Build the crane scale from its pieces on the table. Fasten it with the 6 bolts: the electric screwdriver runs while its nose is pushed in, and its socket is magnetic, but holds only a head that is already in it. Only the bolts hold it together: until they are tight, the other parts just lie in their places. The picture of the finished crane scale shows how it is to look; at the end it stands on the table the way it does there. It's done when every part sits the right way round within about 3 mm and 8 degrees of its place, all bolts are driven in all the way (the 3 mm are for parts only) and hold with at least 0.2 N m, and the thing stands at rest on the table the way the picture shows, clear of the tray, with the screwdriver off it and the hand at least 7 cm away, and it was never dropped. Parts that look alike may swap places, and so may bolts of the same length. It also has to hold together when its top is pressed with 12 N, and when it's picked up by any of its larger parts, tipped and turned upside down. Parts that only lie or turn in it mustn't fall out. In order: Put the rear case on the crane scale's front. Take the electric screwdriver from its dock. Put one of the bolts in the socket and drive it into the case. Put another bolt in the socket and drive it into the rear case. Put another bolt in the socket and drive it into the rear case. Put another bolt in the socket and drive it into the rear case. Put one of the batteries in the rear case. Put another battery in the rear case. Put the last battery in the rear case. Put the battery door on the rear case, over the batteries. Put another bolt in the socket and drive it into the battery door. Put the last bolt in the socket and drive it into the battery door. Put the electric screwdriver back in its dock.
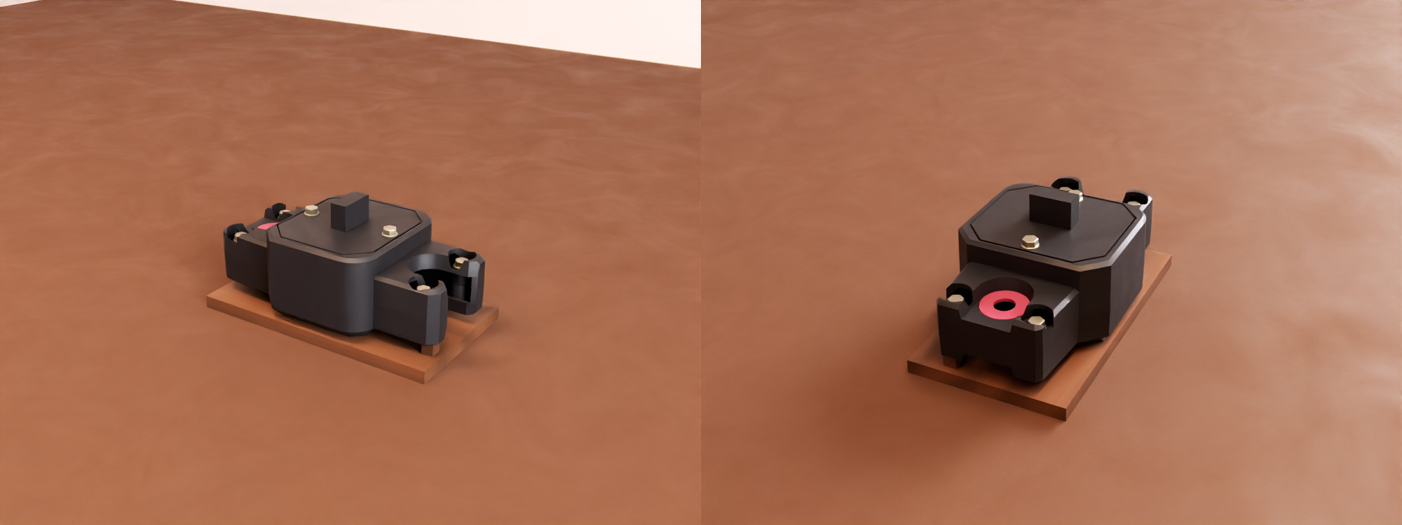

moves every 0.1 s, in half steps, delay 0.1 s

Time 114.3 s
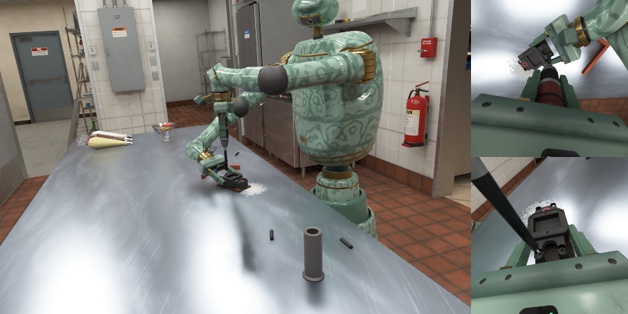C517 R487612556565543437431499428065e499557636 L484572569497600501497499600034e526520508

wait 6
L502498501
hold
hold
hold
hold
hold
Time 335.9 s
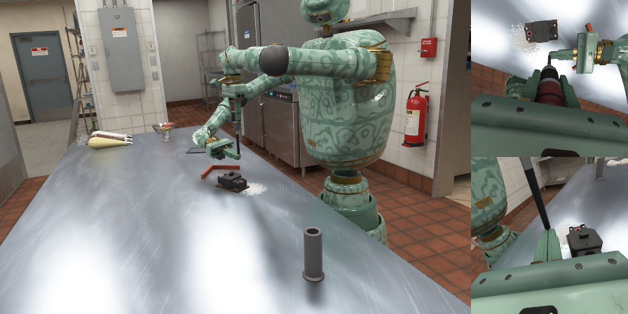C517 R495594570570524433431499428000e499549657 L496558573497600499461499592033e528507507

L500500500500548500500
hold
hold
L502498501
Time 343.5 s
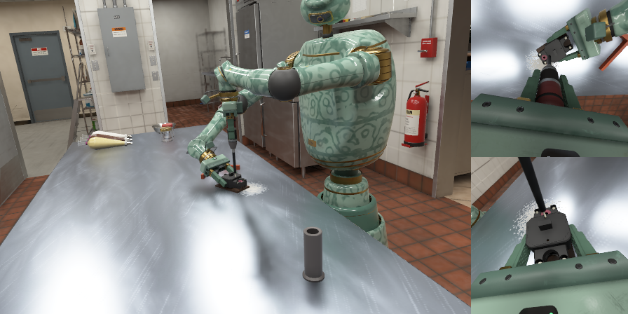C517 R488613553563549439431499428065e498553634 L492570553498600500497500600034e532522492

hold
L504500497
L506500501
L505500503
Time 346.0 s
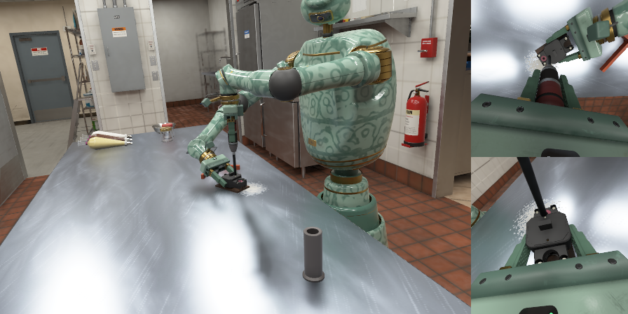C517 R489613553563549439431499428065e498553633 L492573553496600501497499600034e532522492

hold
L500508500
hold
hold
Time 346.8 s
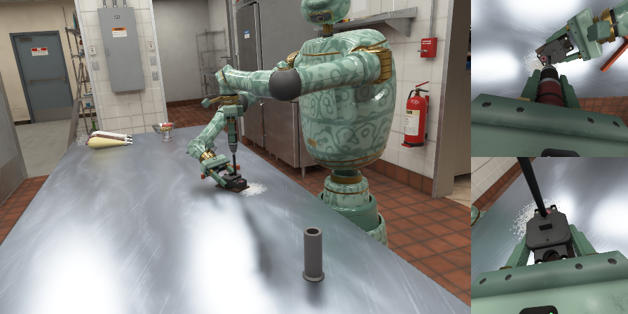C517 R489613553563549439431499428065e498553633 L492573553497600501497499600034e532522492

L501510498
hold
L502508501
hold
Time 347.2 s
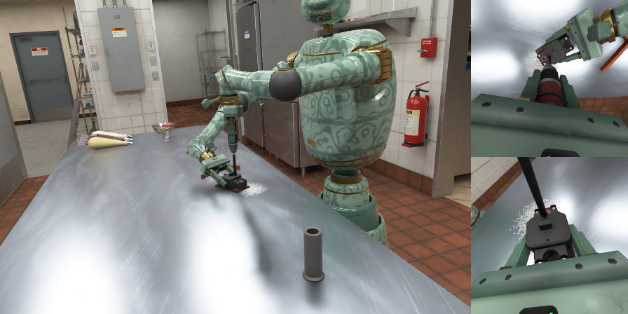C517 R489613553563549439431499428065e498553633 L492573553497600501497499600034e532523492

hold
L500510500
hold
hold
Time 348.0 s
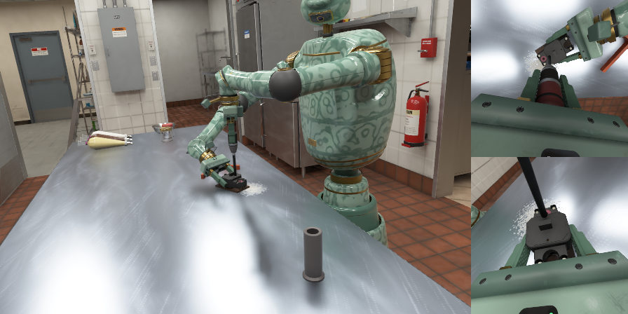C517 R489613553562549439431499428065e498553633 L492574553497600501497499600034e532523492

hold
L503510499
hold
hold
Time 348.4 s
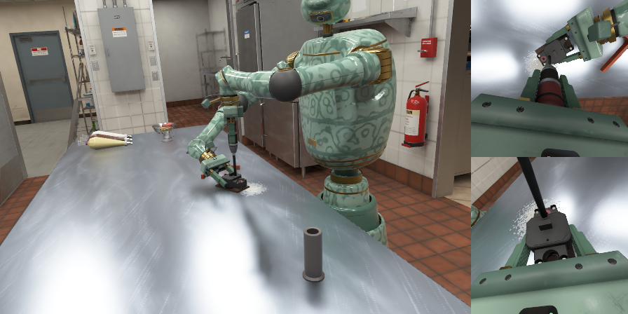C517 R489613553562549439431499428065e498553633 L492574553496600501497499600034e532523492

hold
L500510500
hold
hold
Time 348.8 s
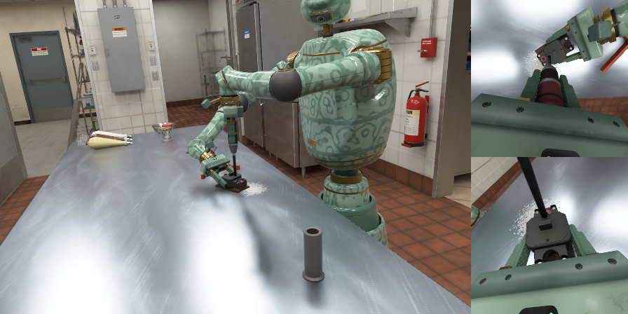C517 R489613553562549439431499428065e498553633 L492574553497600501497499600034e532523492

hold
hold
hold
hold
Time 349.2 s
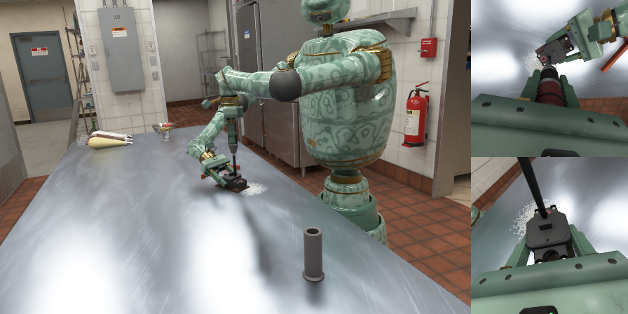C517 R489613553562549439431499428065e498553633 L492574553497600501497499600034e532523492

L502510501
hold
hold
hold
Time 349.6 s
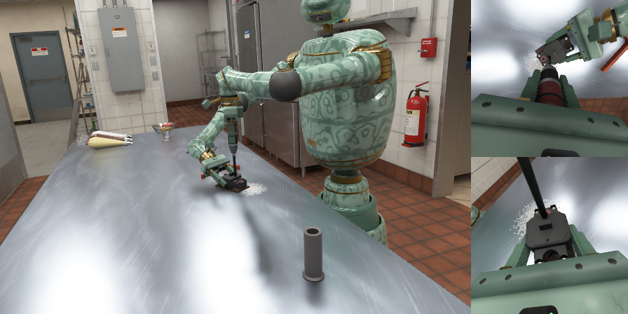C517 R489613553562549439431499428065e498553633 L492574553497600501497499600034e532523492

L501510498
hold
hold
L502510501
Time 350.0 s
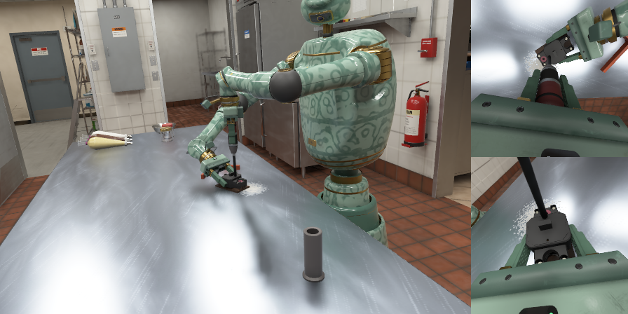C517 R489613553562549439431499428065e498553633 L492574553497600501497499600034e532523492

hold
hold
hold
hold
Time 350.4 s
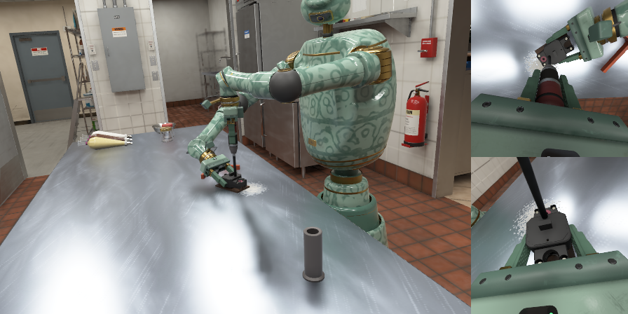C517 R489613553562549439431499428065e498553633 L492574553496600501497499600034e532523492

hold
hold
hold
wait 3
Le499490497
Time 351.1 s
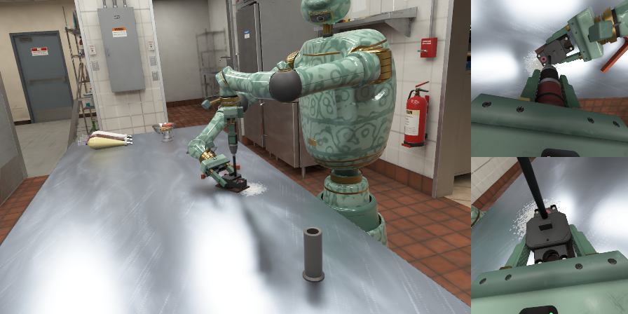C517 R489613553562549439431499428065e498553633 L492574553497600501497499600034e532523492

hold
hold
hold
hold
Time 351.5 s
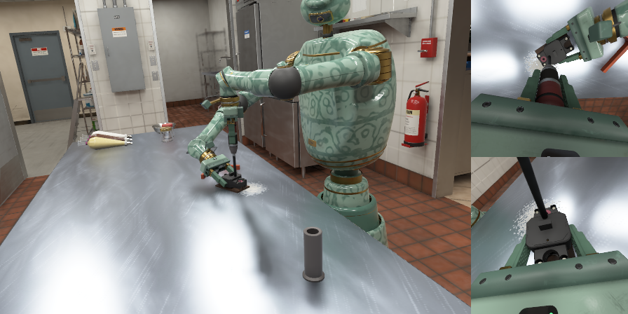C517 R489613553562549439431499428065e498553634 L492574553497600501497499600034e532521492

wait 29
L501508498
L501504498
L500498500
L502492501
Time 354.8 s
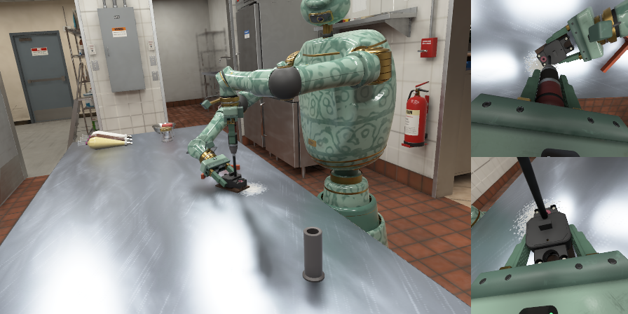C517 R489613553562549439431499428065e498553634 L492574553497600501497499600034e532521492

L502480501
L500464500
L500440500
R502500501500500500519 L500430500
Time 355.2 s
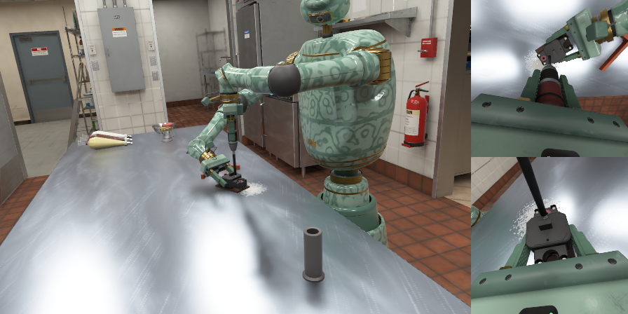C517 R489613553563549439431499428065e498553634 L492570553496600501497499600034e532518492

L500428500
R500500500 L502432501
R496494503 L504446500
R494488508 L503464499
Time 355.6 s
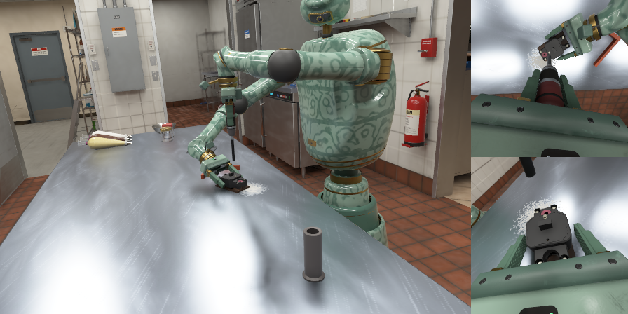C517 R488613553563549439431499428084e498553633 L492556553496600501497499600034e532509492

R488476516502500501500 L500480500
R479464525503502499500
R471452539509506496500 L502496501
R469448554519514489503
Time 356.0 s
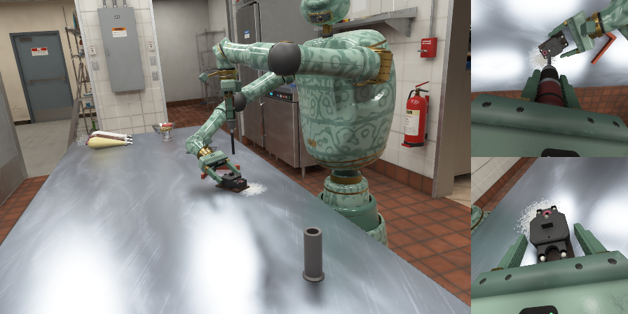C517 R486609556562550440430500428084e497550637 L492552553497600501497499600034e533505492

R470450565532526480500e484446564
R472458573545536473493
R475468581552544468500
R478480585555550465490
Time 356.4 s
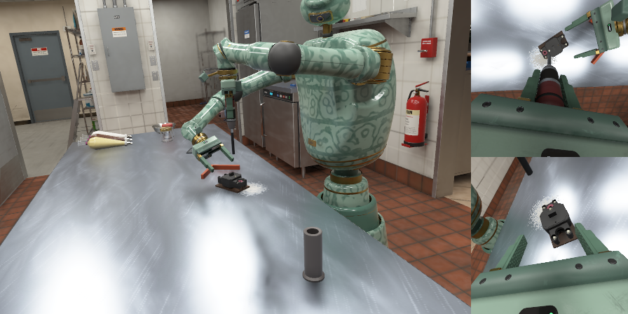C517 R479599568559555440421524444082e494539650 L492552553497600501497499600034e533505492

R480490586555552465500
R480496586555556467493
R479500588555558467500
R477502587552560468493
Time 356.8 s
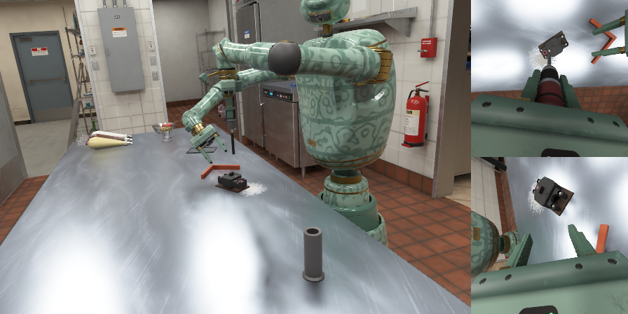C517 R473598586551565443418557492065e495530664 L492552553497600501497499600034e533505492

R474504588549564469500
R474504588548566470493e515464541
R476502589546566470500
R474500588544568470493
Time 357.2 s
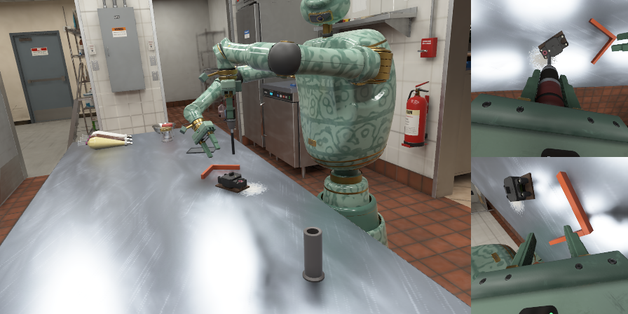C517 R467600605542574447443567548051e498524674 L492552553497600501497499600034e533505492

R477500587542570474500
R477502587539572475494
R478502589537576476500e525490539
R475502590536576478493e527498540
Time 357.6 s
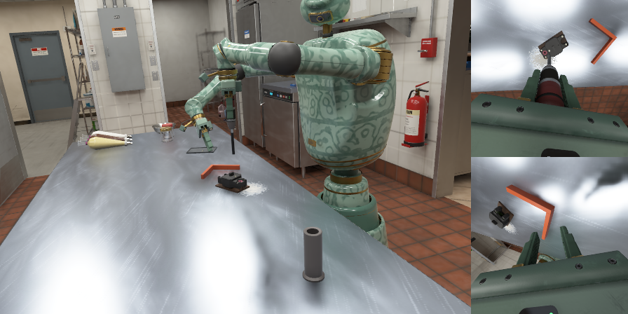C517 R461601625532582452490553584038e502518682 L492552553497600501497499600034e533505492

R476500589533576478500
R476502589530578479493
R474500588529580483500
R476500589526582484494e528504529
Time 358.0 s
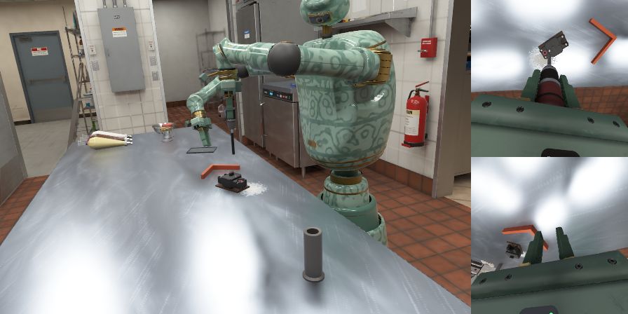C517 R457602645520588457546530584024e508517689 L492552553497600501497499600034e533505492

R476500589523582485500
R478504589521582486496
R476508589520582487500
R476514589516582490500
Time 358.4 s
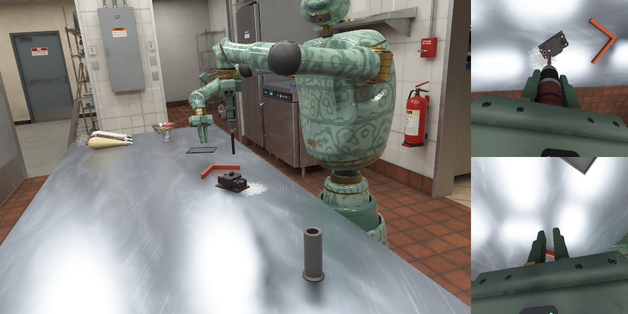C517 R453602664507593465588510546014e513518695 L493552553497600501497499600034e533505492

R478524585513580493500
R480536577512574495500
R485542562509560496500
R490542542505542498500
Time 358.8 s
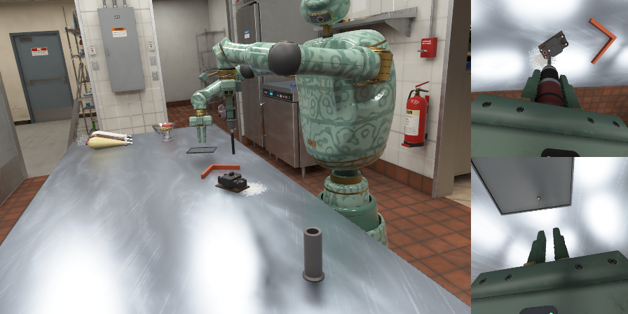C517 R449607682496596474600502491014e514520696 L493552553497600501497499600034e533505492

R495536524503524499500
R497526510502510501500
R499516502
hold
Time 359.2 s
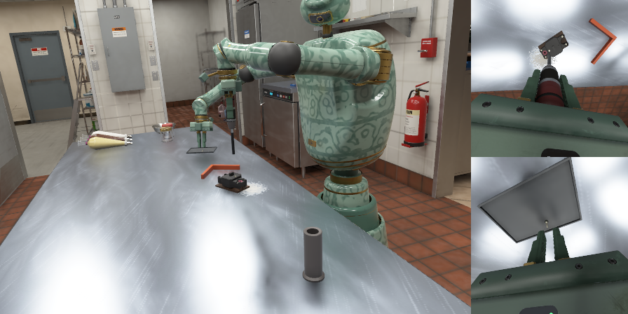C517 R448614688492597477596501471014e513524694 L492552553497600501497499600034e533505492

hold
hold
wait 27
R500502500500504500497
R500508500500514500507
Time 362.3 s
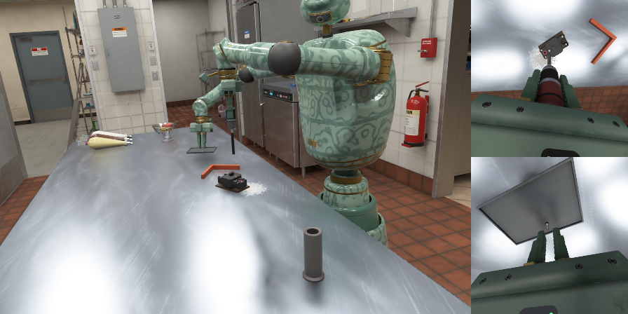C517 R448615688492597478596501471014e513524694 L492552553497600501497499600034e533505492

R498512499500520500500
R497514501500516500500
R499512502500510500500
R500510500
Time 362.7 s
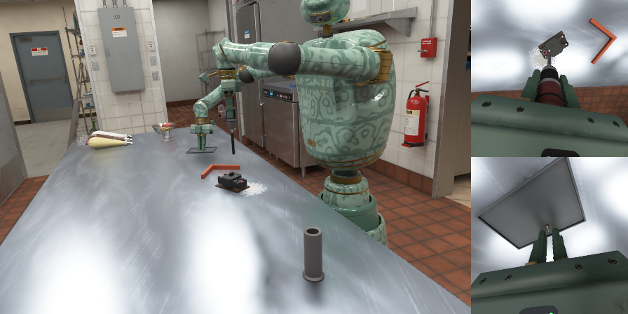C517 R448618688490597478592501461011e513525694 L492552553497600501497499600034e533505492

R500506500499502502503
hold
R502500501500500500496
hold
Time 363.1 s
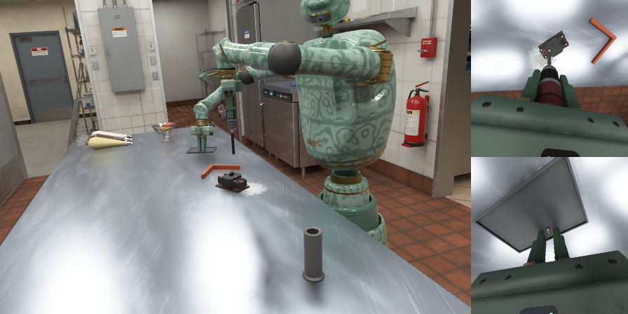C517 R448619688489597478591501459014e512526693 L493552553497600501497499600034e533505492

R499500502502498501488
R500500500
R500500500500500500500
hold
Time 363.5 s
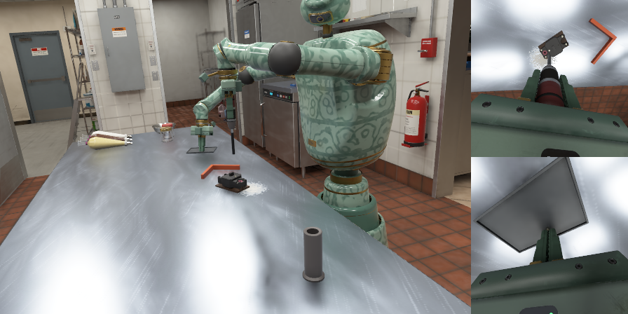C517 R448619688489597479591501459002e512526693 L493552553497600501497499600034e533505492

hold
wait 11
R502498501
R502490501
R501480498500498500500
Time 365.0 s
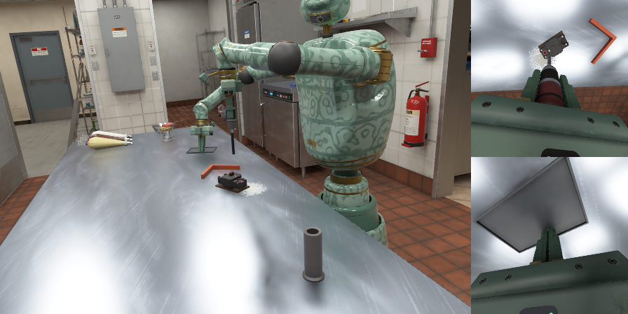C517 R448619688489597479591501459002e512526693 L492552553497600501497499600034e533505492

R504466491500490500500
R511456479497478501500
R516448463493460501500
R521448448490444502500
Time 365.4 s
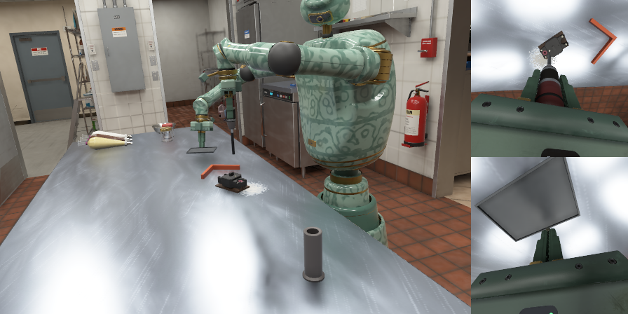C517 R449612685491597476595501469002e514523696 L492552553497600501497499600034e533505492

R525452436487430503500e500478500
R527460428484420505500
R528472427480418508500
R530484426478418509500
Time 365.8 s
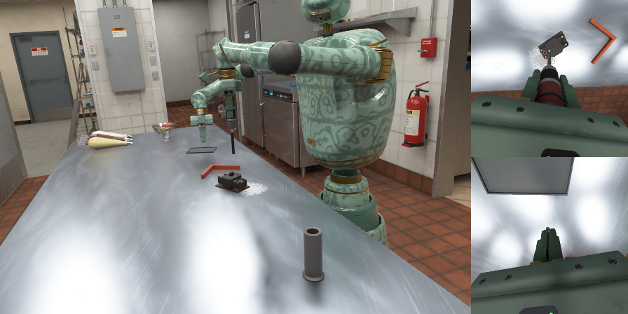C517 R453603672503594466598504521002e515518696 L493552553497600501497499600034e533505492

R528490425476418513500
R530494426472420515500
R533494425470420516500
R533494425466422519500
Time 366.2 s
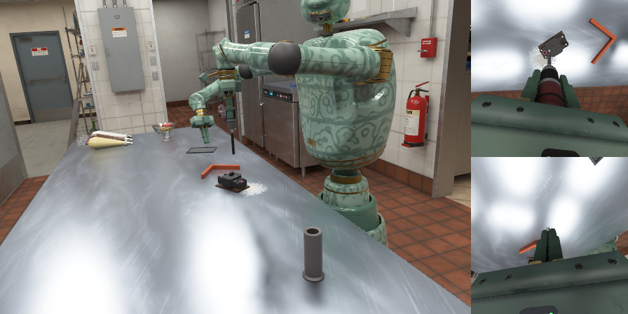C517 R457602656518588455569521569002e512520694 L492552553497600501497499600034e533505492

R531494424462422522500
R530494426460424522500 L502498501500498500500
R530496426459428524500e478512476 L503498504500492500500
R530496426455430527500 L503498508500482500500
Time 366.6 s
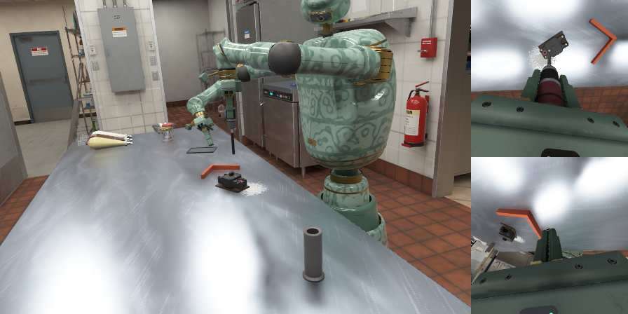C517 R462601639533578447519550585002e509523690 L492552553497600501495499600034e533505492

R530496426453432528500 L504498515500466500500
R530492426449434530500 L506498523500450500500
R531494428448438532500 L510500529500436500500
R531494428445440533500 L510500534500426500500
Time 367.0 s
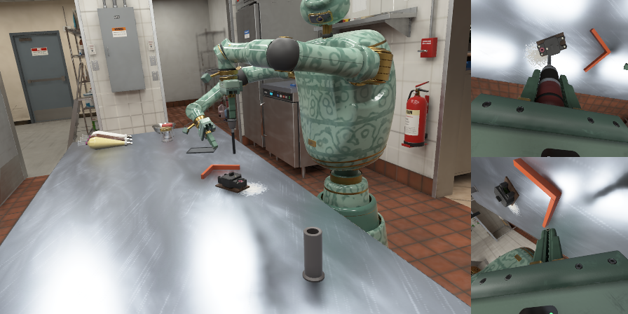C517 R468600622545567440469574560002e505526684 L493552557497600500468499595034e532502495

R531496428444444532500 L508500538500422500500
R529494429441446533500 L508502538500420500500
R529494429440450535500 L509502536502420501500
R528494431440454535500 L510500534502422501500
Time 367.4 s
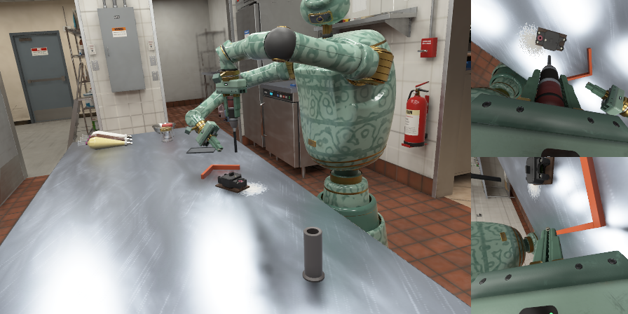C517 R475598606556553436436576508002e502533678 L493553565497600498422499562034e532496501

R529494432440458535500 L509500531500426500500
R527494433440462535500 L507500530500434500500
R526494435441466533500e493528461 L507500526500446500500
R526496439442470531500 L506498519500458500500
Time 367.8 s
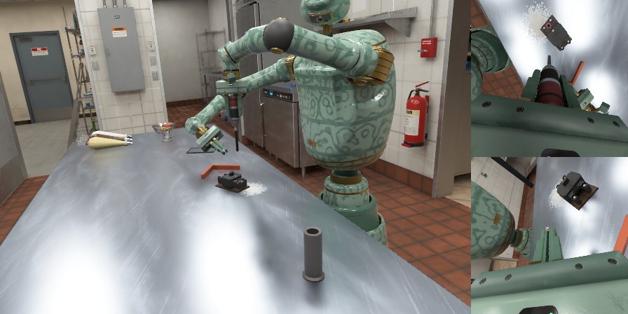C517 R481595592563540434425551458002e500540670 L493554572498600497401499516034e532490508

R525496441445474531500 L504498511500472500500
R527498442448478528500 L503498508500484500500
R530498444457482523500 L503498504500492500500
R535498448466486519500
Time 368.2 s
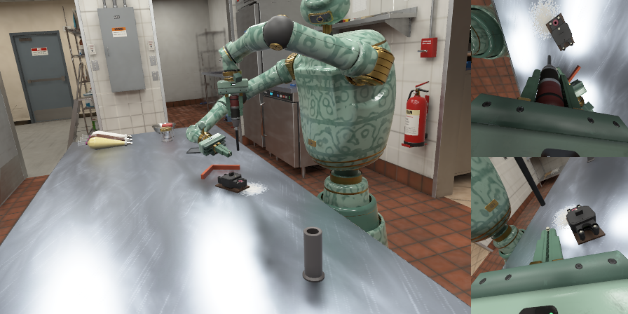C517 R487594580569528433428513432002e499547662 L493554574499600497400499498034e532487511

R537498453480492513500
R535500461490498506500
R527500473
R516498486
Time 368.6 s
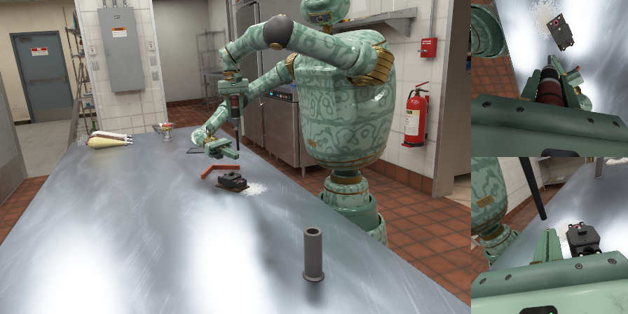C517 R494594571570524433431499428002e500551658 L494554573499600497400499497034e532487511

R508498493500500500500
hold
hold
hold
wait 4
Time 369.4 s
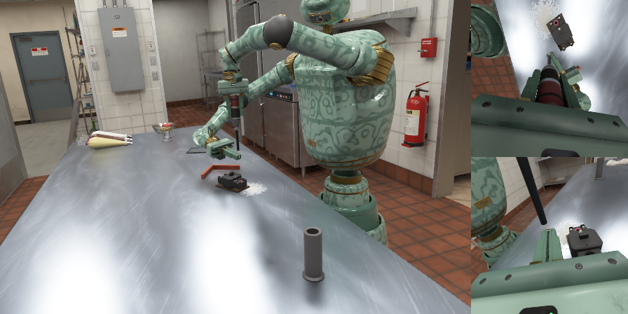C517 R496594569570524433431499428002e500552658 L494554573499600497400499497034e532487511

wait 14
L504502497
L503508495
L503510495
R500498500 L504508496e502498496
L504506497
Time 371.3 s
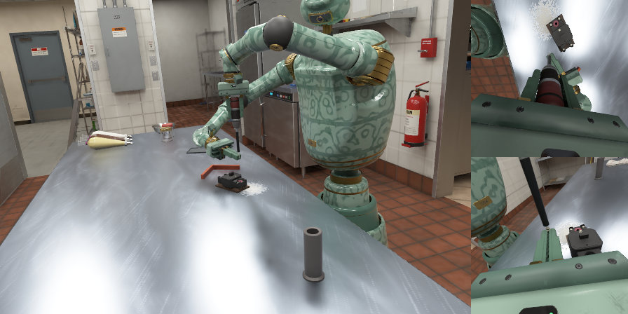C517 R496594569570524433431499428002e500552658 L494556573499600497400499497034e532488511

L502502501
L499500502
L499500502
hold
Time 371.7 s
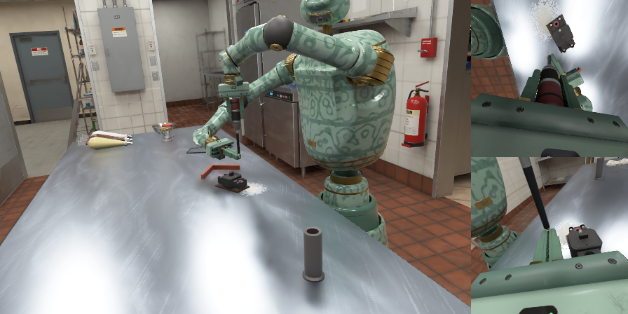C517 R495594569570524433431499428002e500552658 L494557573499600497400499497034e532488511

L501500503
hold
L499500502500510500500
L500500500502542501500
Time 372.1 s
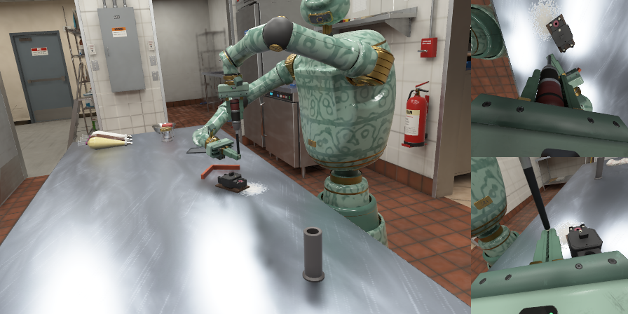C517 R495594570570524433431499428002e500552658 L494557573499600496400499497034e532488511

L501500498502572501500
L503500499502586501500
R503496499498500499500 L502500501500586500500
L502500501500586500500
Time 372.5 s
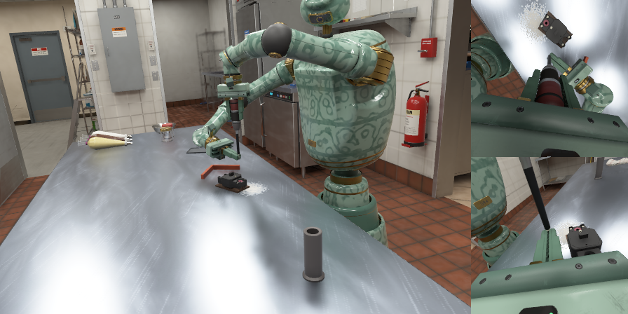C517 R495594569570525433431499428002e500552658 L494558573498600497408499540034e530494509

L502500501503586499500e494532490
R502500501 L500500500502586501500
L502500501500586500500
L502502501500586500500
